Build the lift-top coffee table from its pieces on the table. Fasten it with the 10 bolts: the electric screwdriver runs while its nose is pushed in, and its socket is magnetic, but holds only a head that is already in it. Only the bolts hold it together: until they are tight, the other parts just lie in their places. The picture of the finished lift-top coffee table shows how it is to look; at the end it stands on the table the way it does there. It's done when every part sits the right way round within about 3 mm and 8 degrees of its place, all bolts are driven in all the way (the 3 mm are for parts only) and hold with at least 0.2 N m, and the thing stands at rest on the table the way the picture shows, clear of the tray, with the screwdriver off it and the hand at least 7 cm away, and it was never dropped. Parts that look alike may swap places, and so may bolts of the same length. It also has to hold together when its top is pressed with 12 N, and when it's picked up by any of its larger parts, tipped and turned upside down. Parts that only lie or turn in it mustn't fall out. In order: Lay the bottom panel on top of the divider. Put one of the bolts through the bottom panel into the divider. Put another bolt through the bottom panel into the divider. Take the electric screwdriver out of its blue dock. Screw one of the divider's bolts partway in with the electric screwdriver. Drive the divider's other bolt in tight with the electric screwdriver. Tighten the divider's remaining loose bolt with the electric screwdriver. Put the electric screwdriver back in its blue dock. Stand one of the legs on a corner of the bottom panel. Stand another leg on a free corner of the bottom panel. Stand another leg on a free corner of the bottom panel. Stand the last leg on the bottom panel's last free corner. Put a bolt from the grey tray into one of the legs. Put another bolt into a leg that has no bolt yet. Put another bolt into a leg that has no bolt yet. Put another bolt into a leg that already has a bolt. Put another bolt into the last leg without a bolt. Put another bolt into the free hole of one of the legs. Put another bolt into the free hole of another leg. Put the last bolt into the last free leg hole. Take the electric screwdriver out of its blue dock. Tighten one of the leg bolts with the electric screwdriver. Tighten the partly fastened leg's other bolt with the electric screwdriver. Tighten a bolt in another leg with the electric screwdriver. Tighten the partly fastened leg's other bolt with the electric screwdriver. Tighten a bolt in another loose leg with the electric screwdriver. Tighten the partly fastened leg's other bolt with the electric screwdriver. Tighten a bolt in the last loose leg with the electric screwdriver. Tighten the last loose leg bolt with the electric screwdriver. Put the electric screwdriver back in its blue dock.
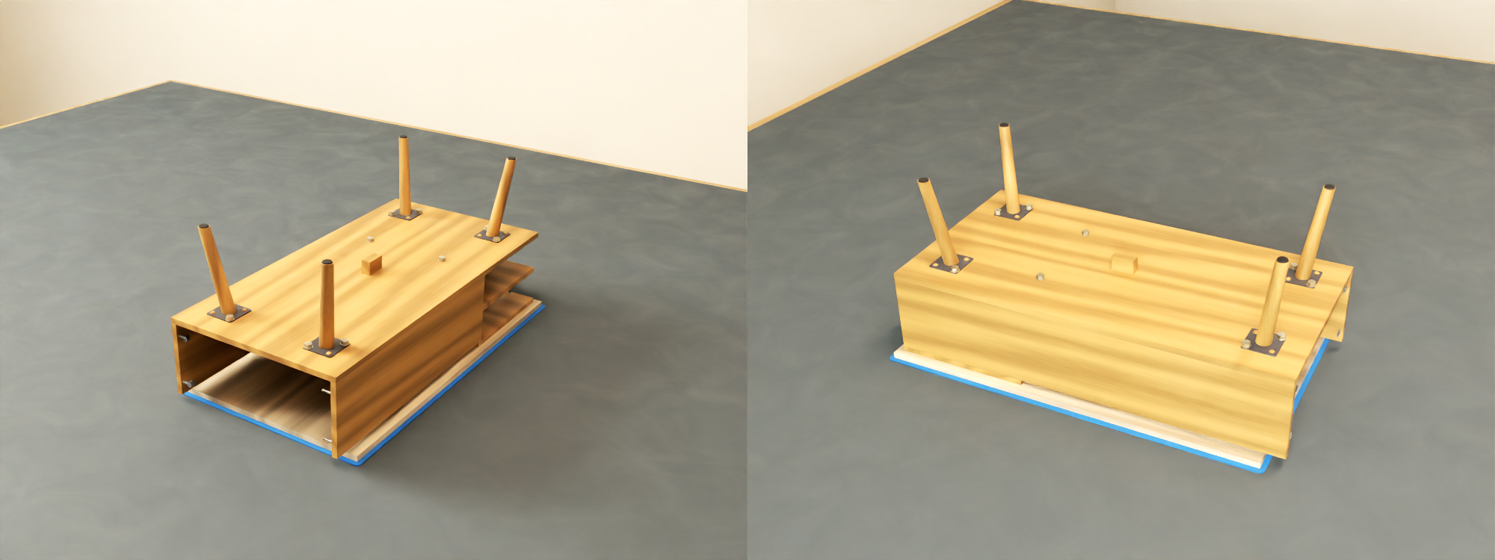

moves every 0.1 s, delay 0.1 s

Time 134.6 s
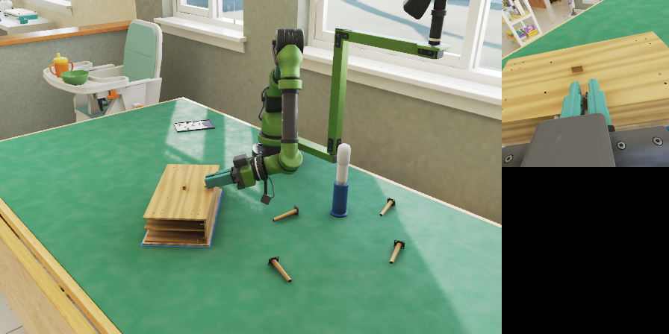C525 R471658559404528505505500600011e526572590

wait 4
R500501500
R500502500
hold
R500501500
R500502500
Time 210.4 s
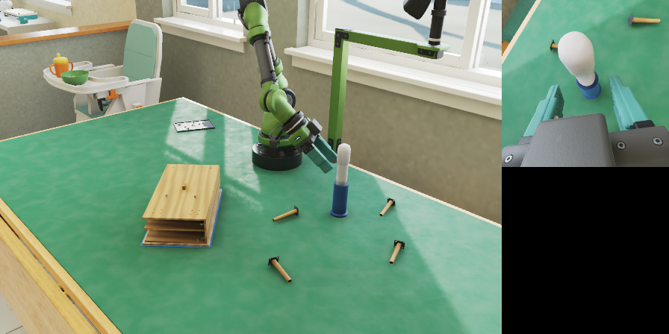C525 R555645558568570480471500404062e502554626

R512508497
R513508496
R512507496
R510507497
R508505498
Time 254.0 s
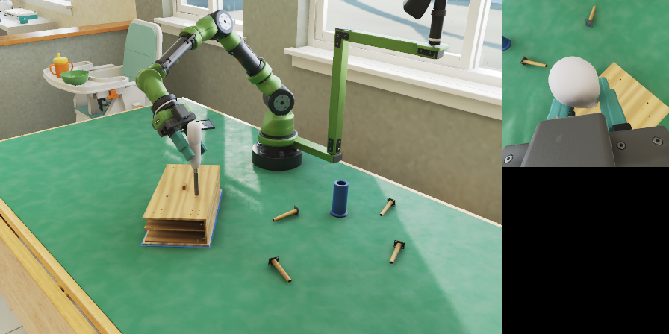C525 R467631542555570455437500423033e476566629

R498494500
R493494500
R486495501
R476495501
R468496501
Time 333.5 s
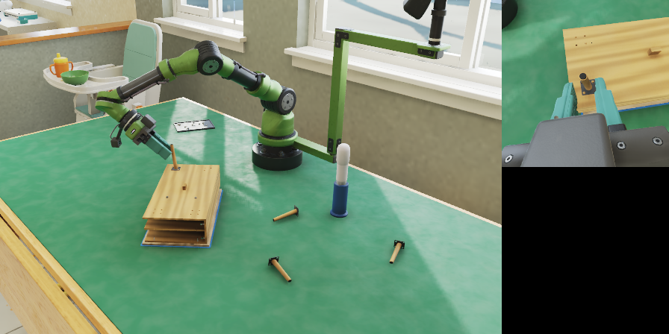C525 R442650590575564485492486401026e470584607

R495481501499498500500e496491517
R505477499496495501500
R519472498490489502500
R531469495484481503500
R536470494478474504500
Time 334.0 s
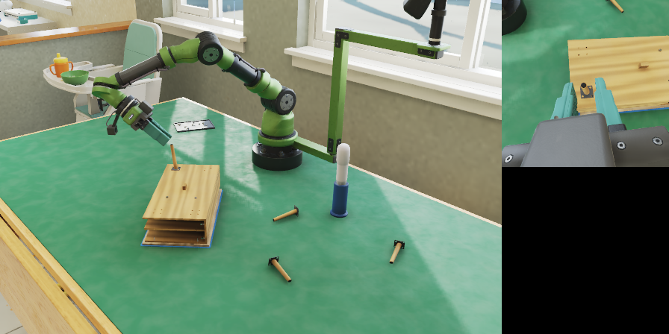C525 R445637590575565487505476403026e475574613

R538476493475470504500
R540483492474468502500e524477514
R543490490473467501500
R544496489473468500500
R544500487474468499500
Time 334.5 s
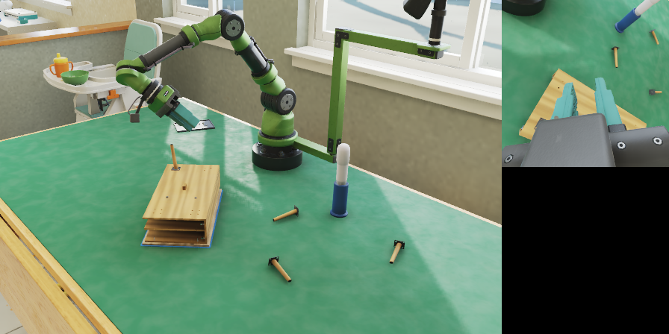C525 R466628585575566499553439441026e489561619

R542500486474468498500
R541499482474468497500
R539499478474469496500
R537500474474469495500
R536500472474469494500
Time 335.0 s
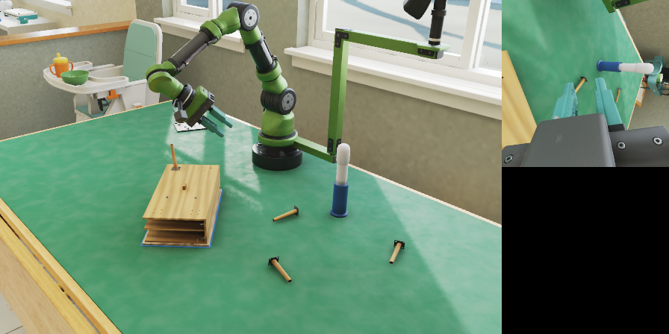C525 R489628576575565512564424513026e496559618

R535502471474469492500
R532506472475471491500
R528512473476472491500
R524522475475472490500
R520531478475471489500
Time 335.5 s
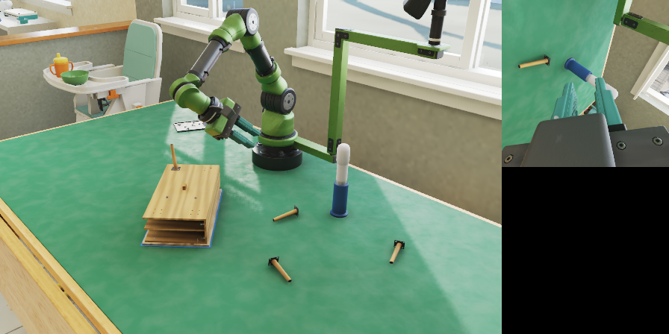C525 R506631561574563525527439574026e493564609

R516536482475471488500
R514539486474471487500
R513542487474471485500
R513544487477473485500
R512545486482479488500
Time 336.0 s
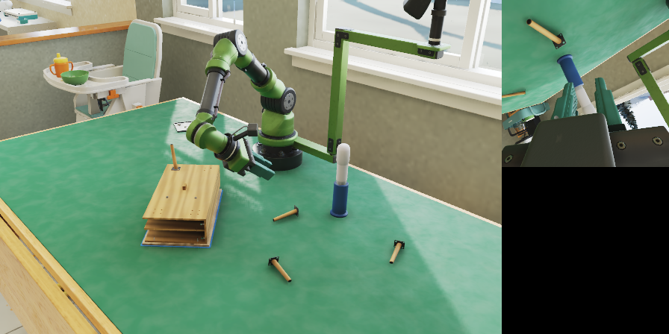C525 R514652552573558536469481593026e484581595

R511542487487486492500
R509533491493493496500
R507523497497498499500
R505516501
R504511503
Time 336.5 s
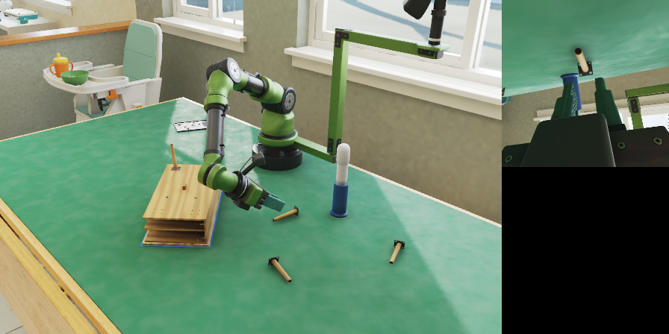C525 R519670547572557540451500587026e483593587

hold
hold
hold
hold
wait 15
R500502500
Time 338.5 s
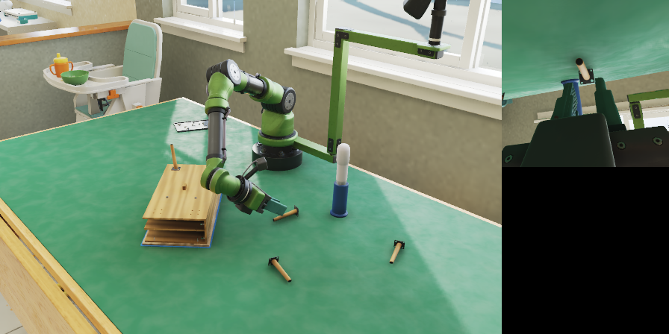C525 R520672548572557540451500587026e483593587

R501503501
R502505501
R503508502
R504509502
R505509502
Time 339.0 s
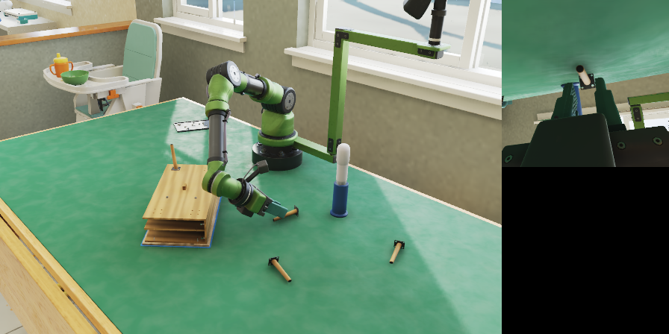C525 R521675549572557540451500587026e483594587

R504507502
R502505502
R501503501
hold
hold
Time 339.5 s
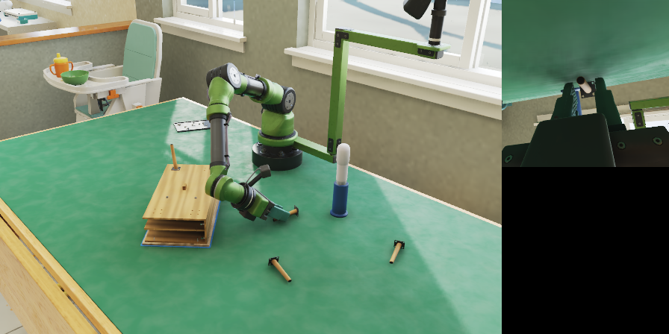C525 R523677549572557540452500587026e483595586

R500500500500499499474
hold
R500500499500500500500
hold
hold
hold
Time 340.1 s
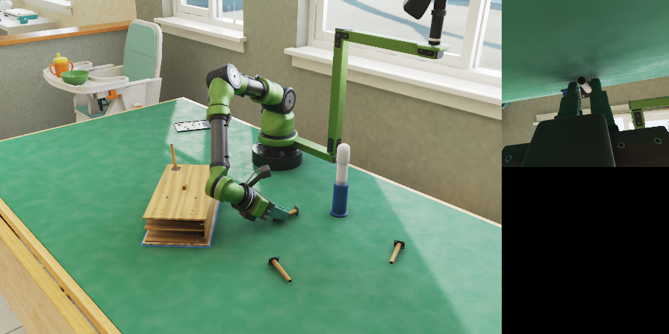C525 R522677549572557540451500587009e483595586

hold
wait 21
R500497501
R500493501
R500488500
R499483500
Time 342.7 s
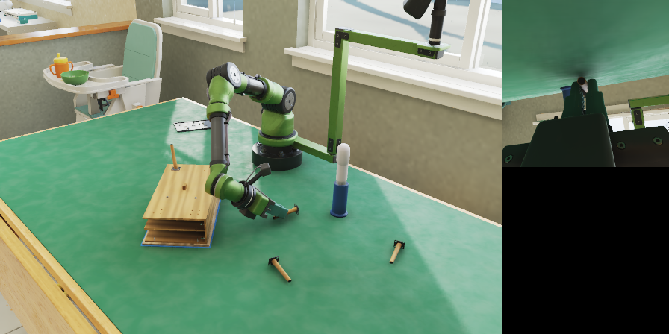C525 R523675549572557540451500587008e483593587

R494476499500500502500
R486471496500500505500
R478467493500501512500
R471465491500502518500
R466467490499502522500
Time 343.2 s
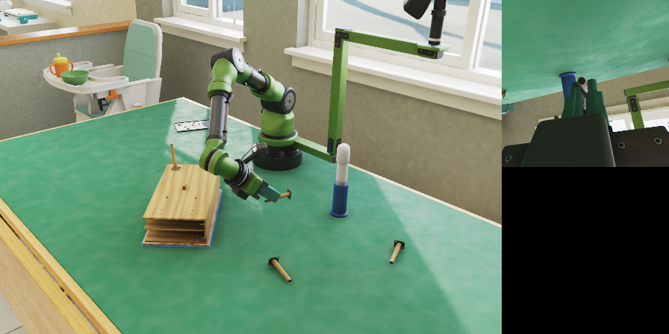C525 R514659547562568539453493588008e487582592

R462473490499503524500
R460481488499504525500
R459488486498504525500
R458492486497504525500
R458494486497504525500
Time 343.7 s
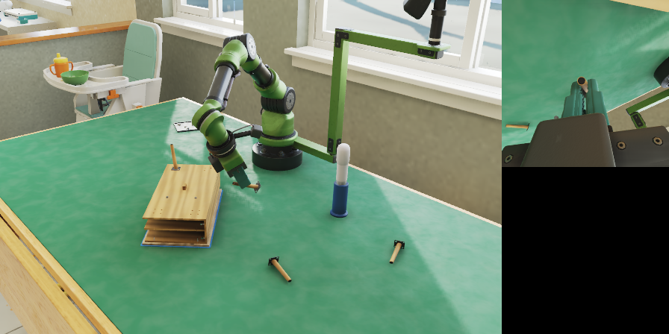C525 R492649540528590533467477591008e495575593

R459495486496504525500
R460495487495504525500
R461494487494505525500
R462495487494505525500
R461495488494504525500
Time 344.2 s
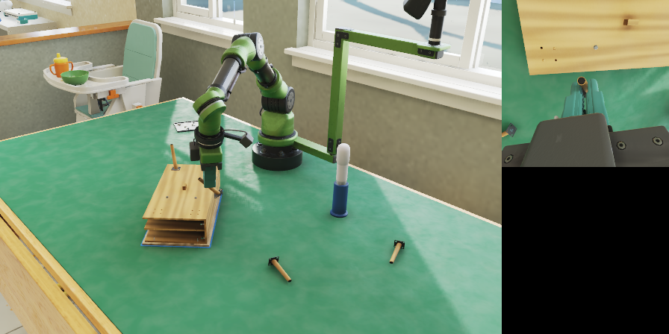C525 R470646533486596524487474596008e500574592

R461496488493504524500
R460495488492504524500
R458494487492504523500
R461494488494503518500
R468496490496502511500
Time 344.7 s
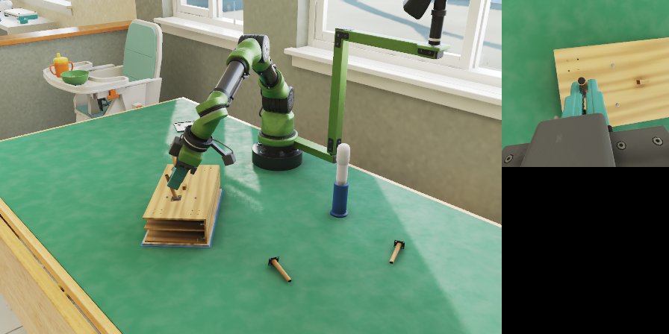C525 R449643527450585515503484599008e503576589

R478503494498501505500
R488510497
R495513498
R499513499e495504499
R500511500
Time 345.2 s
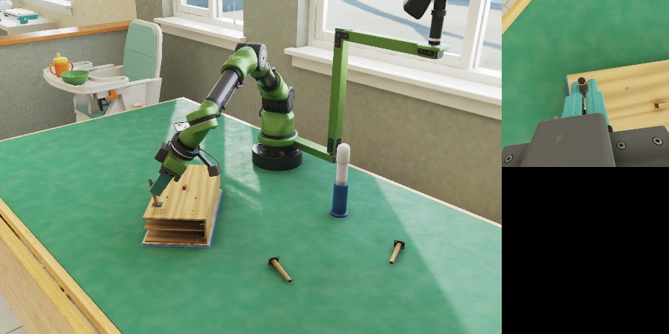C525 R442648525446583514505486599008e500580587

R500507500
R501503500
hold
hold
R500500500
hold
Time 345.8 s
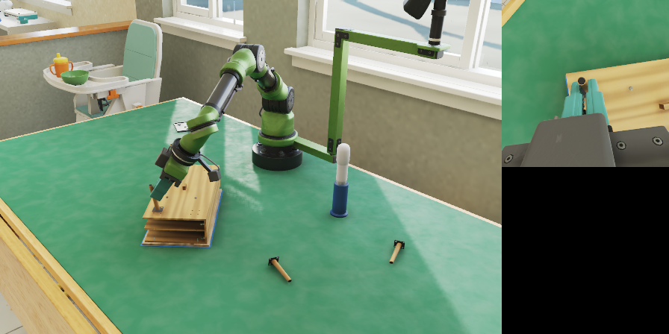C525 R443650525446583514505486599008e500580587

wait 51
R499501500
R499503500
R499503499
hold
hold
R500501500
R500501501
hold
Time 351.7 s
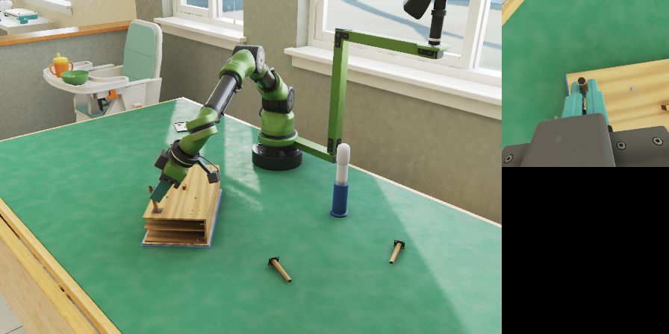C525 R442651524446583514505486599008e499581586

hold
R499501500
hold
R500502500
hold
R500502501
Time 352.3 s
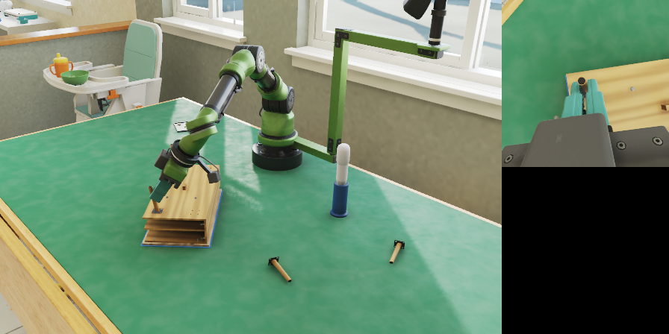C525 R442651524446583514505486599008e499581586

hold
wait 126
R500501500500500500518
hold
hold
hold
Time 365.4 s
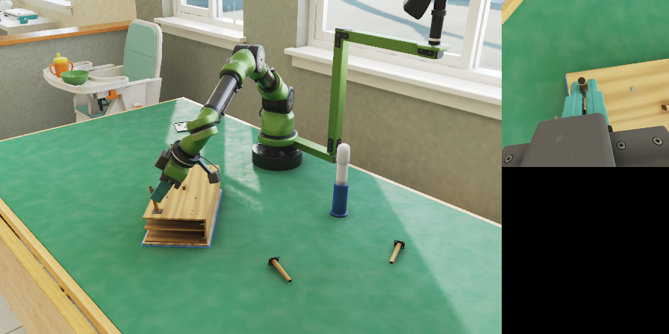C525 R442651525446583514505487599008e499581586

hold
R500500500
hold
R501498500
R503495499
R506489498
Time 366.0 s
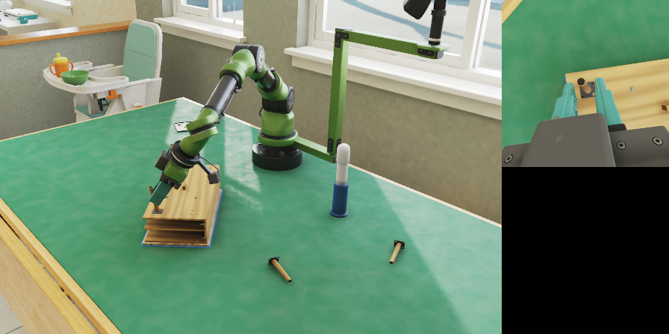C525 R443651525446583514505487599026e500580586

R508483498
R513480495501499499500
R518481491502496498500
R528484486504489495500
R538486481506481490500
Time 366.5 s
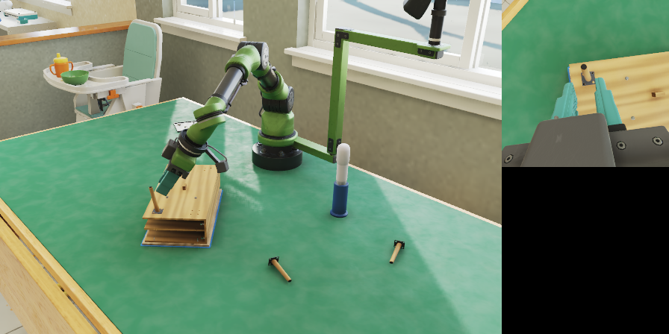C525 R450642522448584513500485599026e503578587

R543490477507475487500
R543495477507472487500
R542498477506470487500
R543499477505469487500
R542499477504468489500
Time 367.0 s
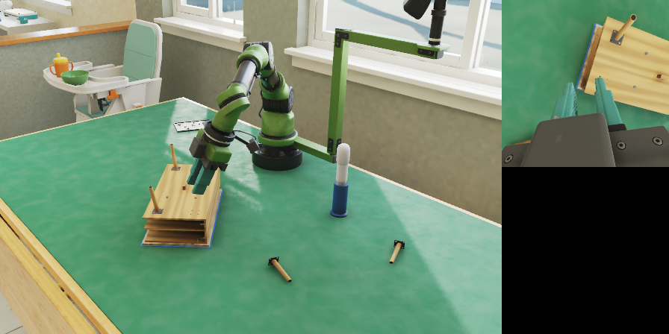C525 R472638510465593501449479584026e506580585

R543500477503468490500
R543500477501468490500
R543501477499467490500
R541502478498468492500
R539504479497469494500
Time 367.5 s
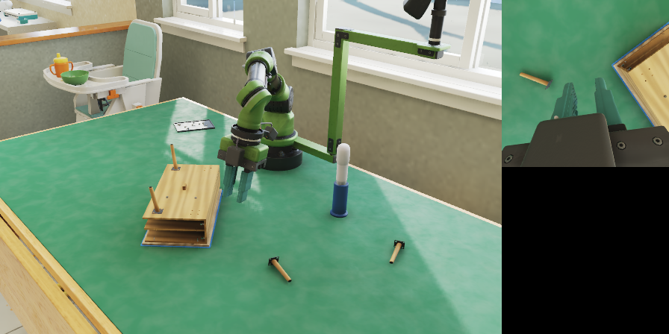C525 R496638497486598488408491538026e509584581

R535513480496470494500
R530523482495470494500
R525533485493469495500e485508499
R522540489491468496500
R520544490491472497500
